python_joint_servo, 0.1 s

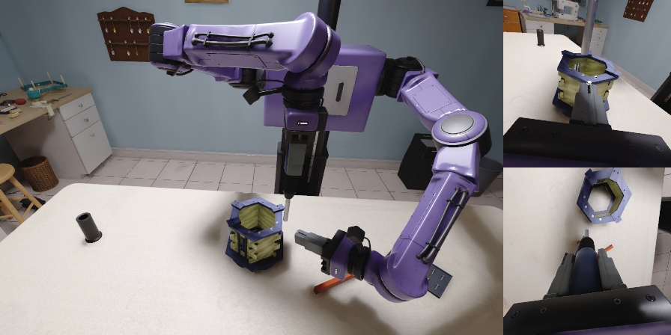R joints 112 30 85 97 72 114 115, 474 -69 360, -1 1 -100, -100 -7 1, 35. L joints 82 13 50 55 43 -93 81, 482 -29 151, -50 -84 -20, -86 51 0, 2. Torso joints 789. Base. Camera 888 -95 620, -82 -12 -56, -15 99 1
right.servo_j([1.948, 0.522, 1.477, 1.692, 1.260, 1.990, 2.006])
right.gripper.move(0.035)
left.servo_j([1.439, 0.227, 0.879, 0.953, 0.751, -1.622, 1.420])
left.gripper.move(0.002)
torso.move(0.789)
base.move(0.000, 0.000, 0.000)

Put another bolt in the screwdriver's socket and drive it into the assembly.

right.servo_j([1.913, 0.430, 1.489, 1.644, 1.255, 1.958, 2.066])
right.gripper.move(0.025)
left.servo_j([1.421, 0.231, 0.883, 0.938, 0.761, -1.635, 1.417])
left.gripper.move(0.003)
